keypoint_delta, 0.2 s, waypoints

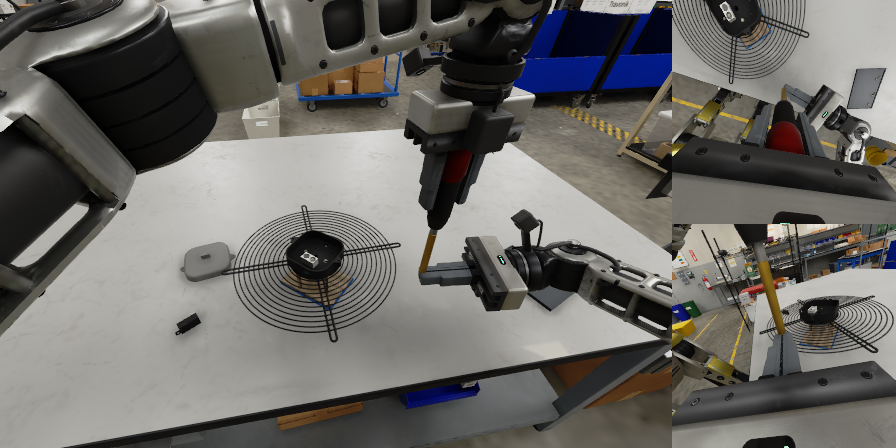R 143 355 298, -99 11 0, 0 0 100, 1. L 133 205 300, 0 100 0, 96 0 27, 35. Base. Head 0 40. Camera 1244, 0 64 77, 100 0 0

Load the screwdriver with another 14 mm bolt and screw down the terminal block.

R501500501499500504499500495 L500500499493500487508500517 B500500500 E499500
